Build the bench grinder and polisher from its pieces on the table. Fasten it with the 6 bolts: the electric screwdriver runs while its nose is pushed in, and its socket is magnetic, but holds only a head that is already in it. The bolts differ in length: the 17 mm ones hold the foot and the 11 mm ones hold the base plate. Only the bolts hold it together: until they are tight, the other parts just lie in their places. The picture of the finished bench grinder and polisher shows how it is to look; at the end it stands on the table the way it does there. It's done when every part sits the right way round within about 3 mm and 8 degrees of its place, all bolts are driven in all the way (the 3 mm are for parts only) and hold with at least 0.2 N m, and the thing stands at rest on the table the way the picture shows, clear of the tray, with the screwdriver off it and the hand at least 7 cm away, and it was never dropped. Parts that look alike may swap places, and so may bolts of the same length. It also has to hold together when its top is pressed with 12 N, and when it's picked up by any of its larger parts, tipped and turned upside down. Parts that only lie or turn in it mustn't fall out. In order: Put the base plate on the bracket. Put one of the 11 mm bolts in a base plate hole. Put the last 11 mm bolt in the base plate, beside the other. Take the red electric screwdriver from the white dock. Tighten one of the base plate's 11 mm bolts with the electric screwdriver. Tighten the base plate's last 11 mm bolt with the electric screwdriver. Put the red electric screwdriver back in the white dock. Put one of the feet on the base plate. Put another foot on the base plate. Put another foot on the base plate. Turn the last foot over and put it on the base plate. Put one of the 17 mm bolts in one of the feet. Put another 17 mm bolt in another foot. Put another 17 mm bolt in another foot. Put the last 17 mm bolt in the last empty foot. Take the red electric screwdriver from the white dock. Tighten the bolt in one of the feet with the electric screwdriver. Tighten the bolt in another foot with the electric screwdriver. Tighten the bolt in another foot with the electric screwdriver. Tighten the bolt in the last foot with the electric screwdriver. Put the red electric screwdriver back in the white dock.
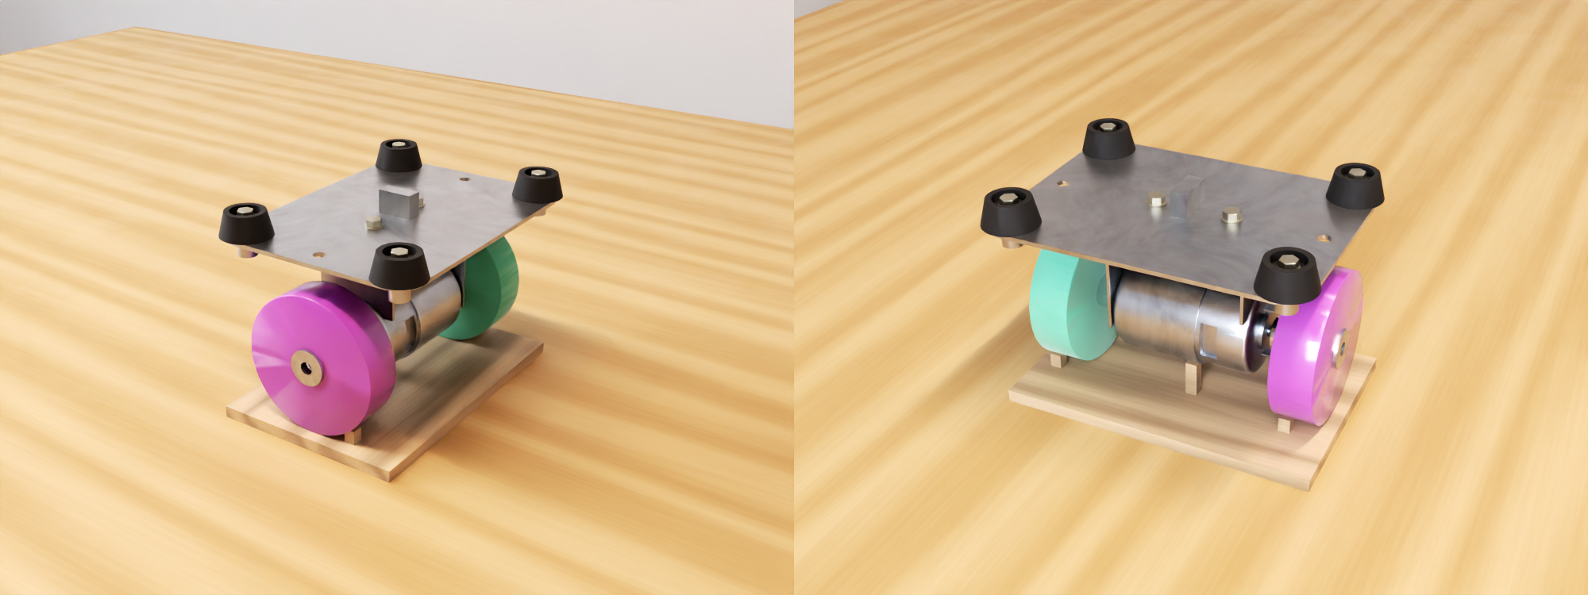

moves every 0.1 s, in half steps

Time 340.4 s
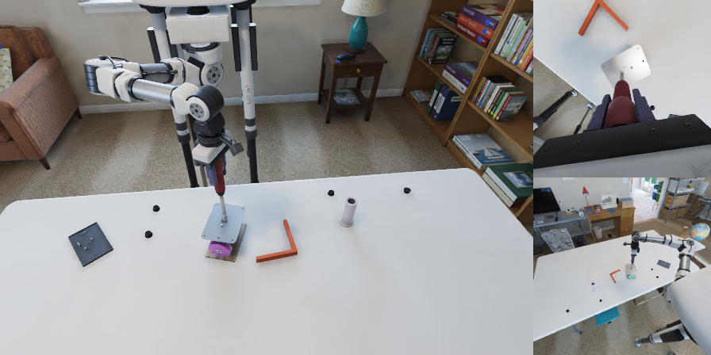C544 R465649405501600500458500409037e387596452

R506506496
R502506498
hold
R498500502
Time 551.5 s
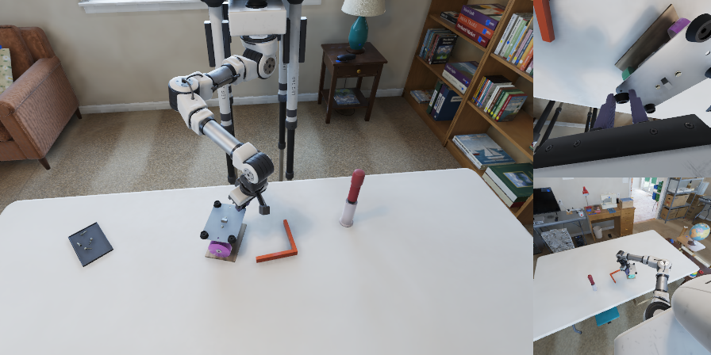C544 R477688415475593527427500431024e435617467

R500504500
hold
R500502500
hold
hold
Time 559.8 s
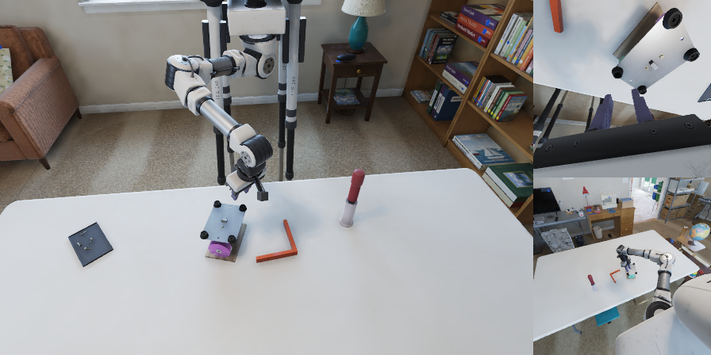C544 R477674415474593527427500431033e436602468

B504480500
B505474500
B506469500
B507465500
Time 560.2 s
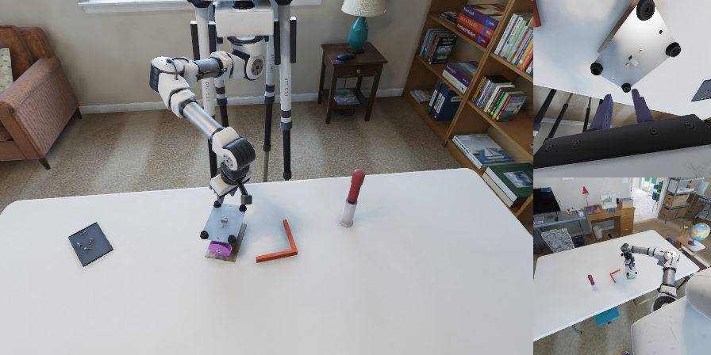C544 R464674411474593527427500431033e425602465

B507462500
B508461501
B508460501
B508461500
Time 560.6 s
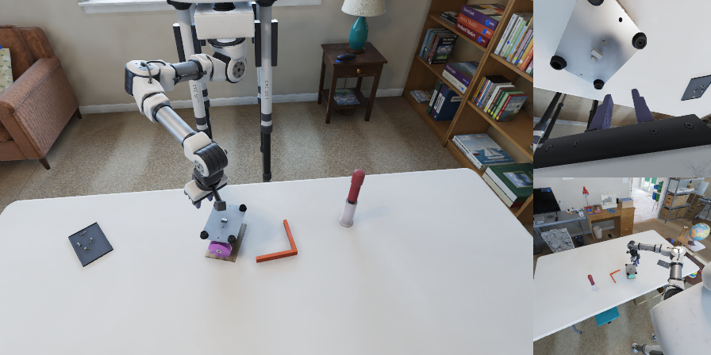C544 R450674407474593527427500431033e409602460

B507463500
B507466500
B506469500
B505474500
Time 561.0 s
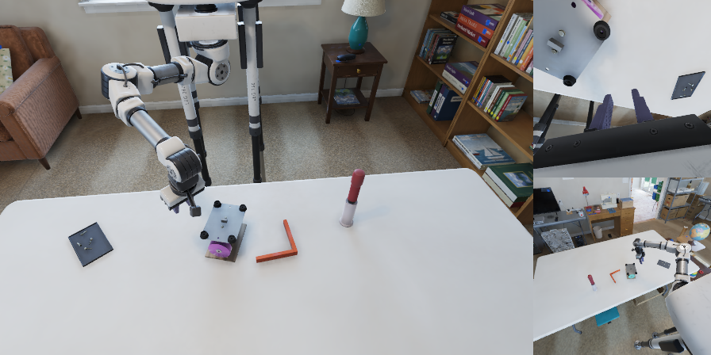C544 R433675402475593527427500431033e394602456

B504481500
B503488500
B501494500
hold
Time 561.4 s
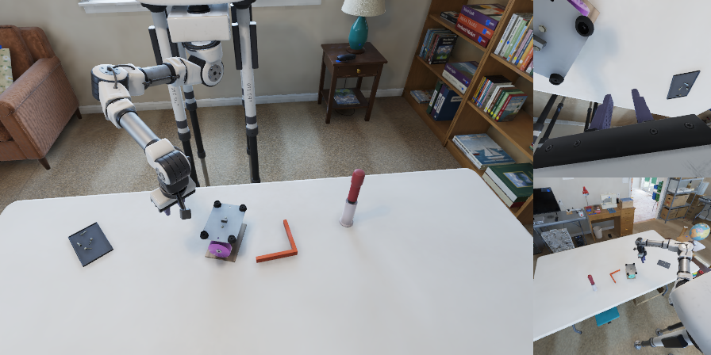C544 R429675401475593527427500431033e388602454

hold
hold
hold
hold
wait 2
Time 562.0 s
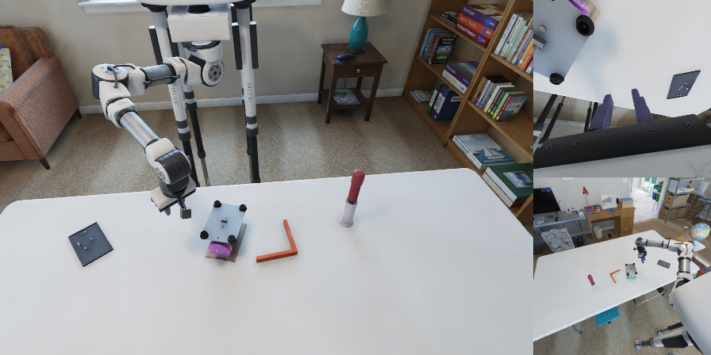C544 R429674401475593527427500431033e388602454

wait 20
R500498500
R500496500
R494492500500502500500
R488492499498504498500
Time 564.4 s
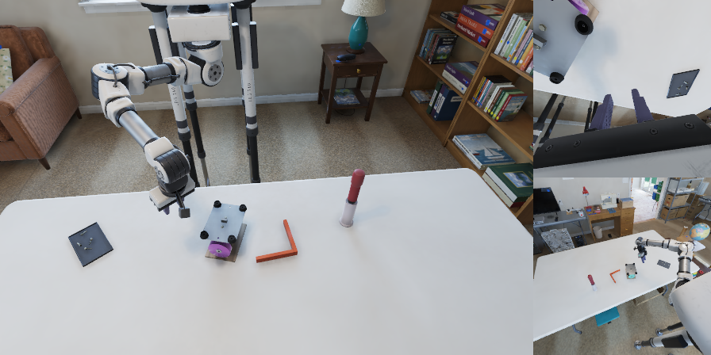C544 R428674401475593527427500432033e388601454

R472498500496508498500
R456506501496512496500
R438520500494518494500
R422532499490524493491
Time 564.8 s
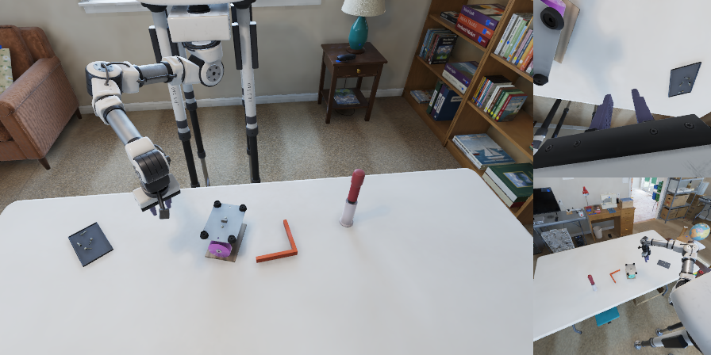C544 R417676401481595525420500440033e382602459

R414540498488526493500
R412542498488526493500
R410544498488526493500
R408544498488526493500
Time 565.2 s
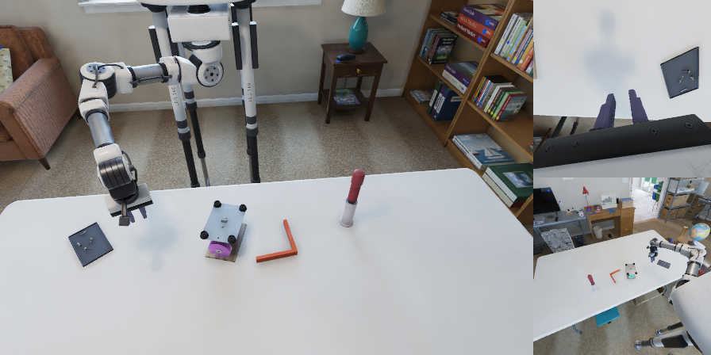C544 R398685400491598520409500458024e371607469

R408544498488526493500
R408544500488526495500
R408544498486526497500
R408544496486526497500
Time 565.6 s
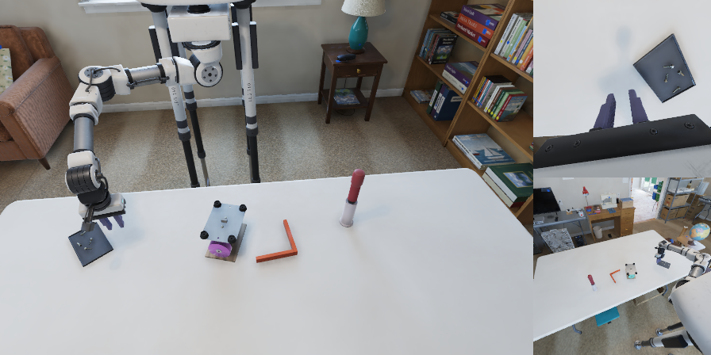C544 R377695399498599512403501477024e364614478

R408544498486526497500
R408542498486526499500
R418540498488522499500
R432536497490520499500
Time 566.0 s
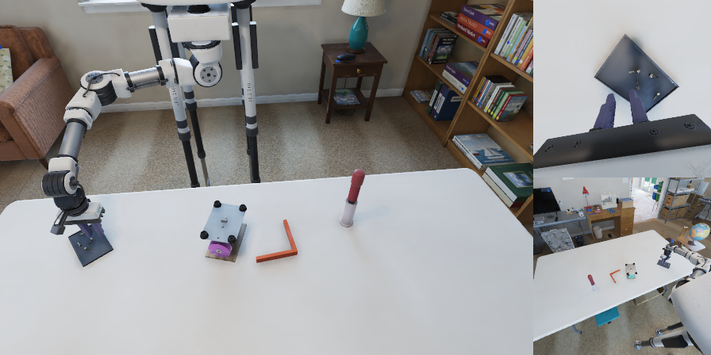C544 R359704399501600503400501494024e361621484

R450528497492514499500
R466522500494510500500
R482514499
R494510500
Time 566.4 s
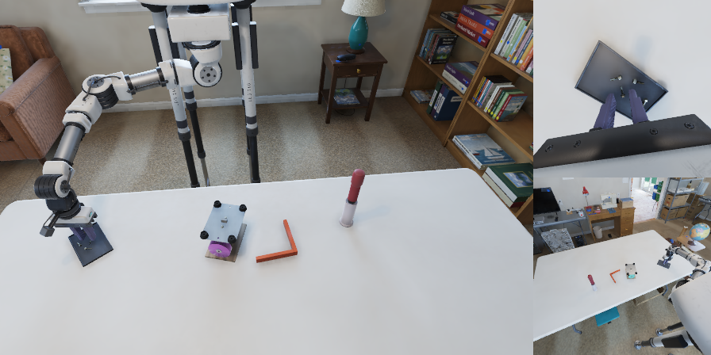C544 R352708399502600499400502501024e360624486

hold
R500502500
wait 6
R500502500
hold
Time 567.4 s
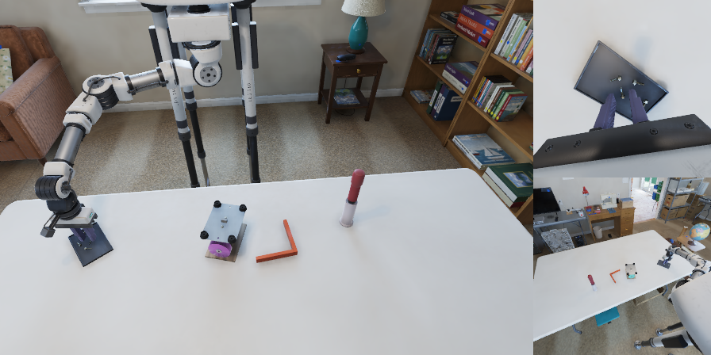C544 R352709399502600499400502501024e360625486

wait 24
R500500500500500500489
R500502500
R500506500
R500510500
R500512500
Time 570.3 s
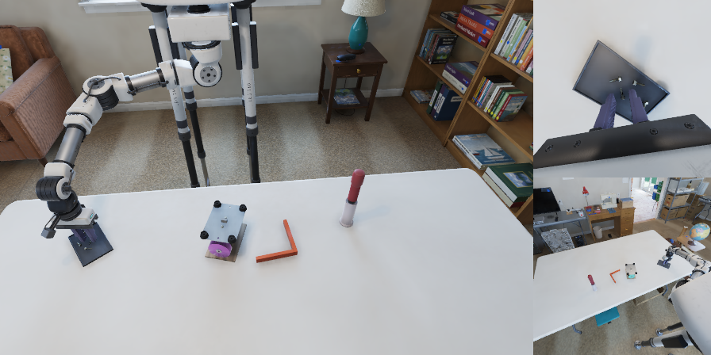C544 R352710399502600499400502501024e360626485

R500512500
R500510500
R500508500
hold
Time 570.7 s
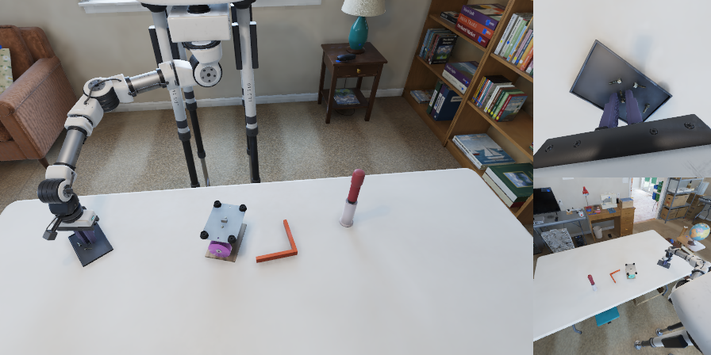C544 R352712399501600499400501501013e361627485

R502504500
hold
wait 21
R500500500500500500487
hold
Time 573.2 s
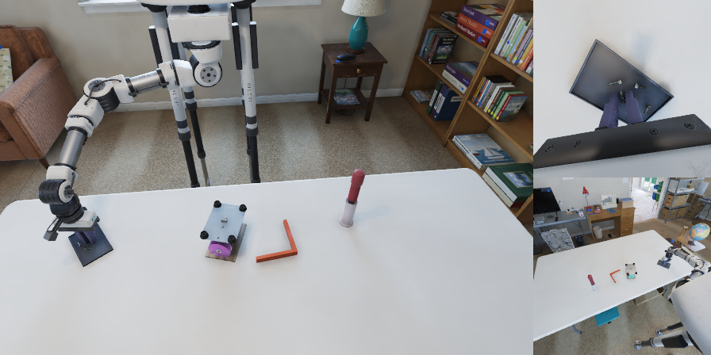C544 R352713399502600499400502501013e361627485

hold
hold
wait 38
R500498500
R502496500500498500500
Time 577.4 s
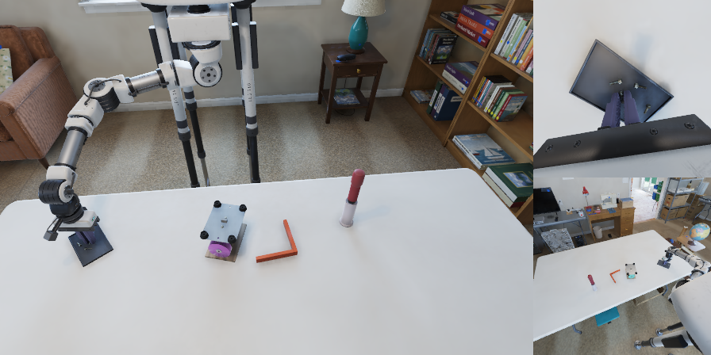C544 R352713399502600499400502501008e361627485

R510490501500496500500
R520484499500492500500
R534478498500484500500
R550478499500478500500
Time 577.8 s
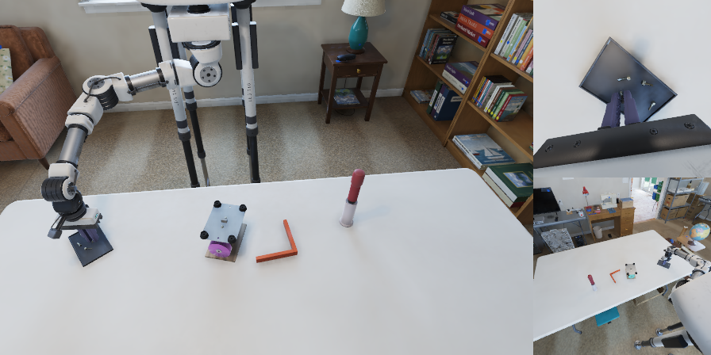C544 R357710399501600499400501494008e360625485

R566482503500472500500
R576486501500466500500
R582490500500464500500
R584496500502464500500
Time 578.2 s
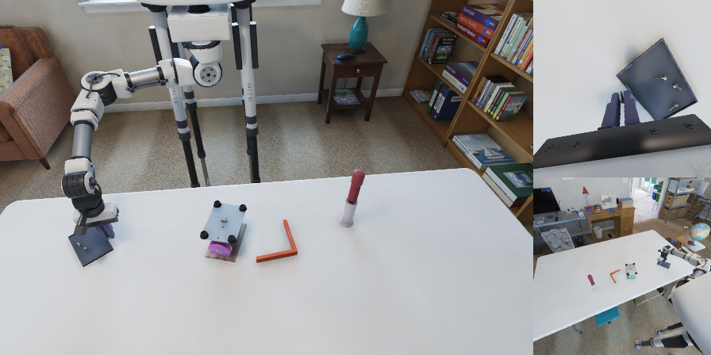C544 R373706399501600499405501470008e360621485

R584502502502464500500
R582506502500464498500
R584510502500464498500
R580516502500466500500e514514477
